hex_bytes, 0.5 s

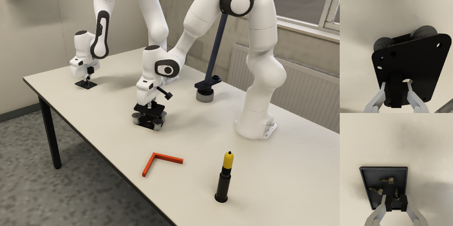R -474 784 1623, 1 100 0, 55 -1 83, 14. L -59 717 1234, 0 100 -1, -47 -1 -88, 16. Camera 818, 2 53 85, 100 -4 0

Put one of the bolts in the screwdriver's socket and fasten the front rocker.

8097FA89C800800800D407F87F7967800800800FFF
